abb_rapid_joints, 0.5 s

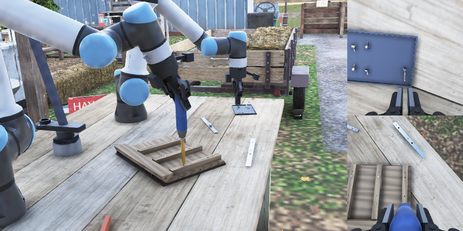R joints 18 -5 121 137 76 -34, 470 -85 235, 26 34 -91, 81 -59 1, 32. L joints -33 11 122 133 90 169, 524 561 71, 0 0 -100, 38 -93 0, 6. Camera 804 -1100 524, -32 90 -30, 95 32 -5
T_ROB_R: MoveAbsJ [18.0,-5.0,120.8,137.0,76.0,-33.5], vmax, fine, tool0;
T_ROB_R: g_MoveTo 31.9;
T_ROB_L: MoveAbsJ [-33.0,11.0,122.5,133.4,90.1,169.3], vmax, fine, tool0;
T_ROB_L: g_MoveTo 6.0;

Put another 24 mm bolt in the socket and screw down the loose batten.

T_ROB_R: MoveAbsJ [18.0,-4.7,120.9,137.0,76.2,-33.5], vmax, fine, tool0;
T_ROB_R: g_MoveTo 22.1;
T_ROB_L: MoveAbsJ [-33.0,14.5,122.4,136.9,90.1,168.5], vmax, fine, tool0;
T_ROB_L: g_MoveTo 8.0;
